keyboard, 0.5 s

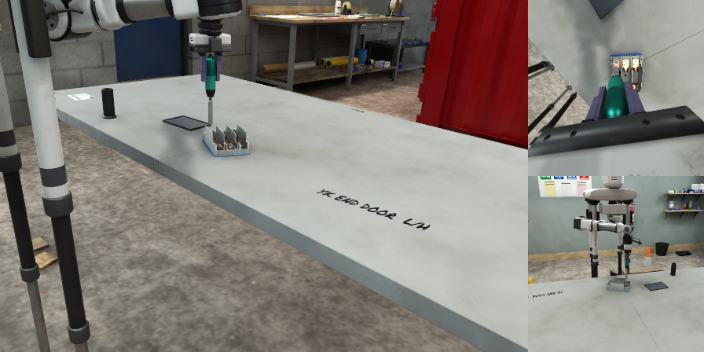R -147 250 1354, 0 100 -1, 87 1 49, 31. Base. Camera 1210, 2 38 92, 100 -4 0

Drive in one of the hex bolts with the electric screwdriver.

> f23 w8 x30
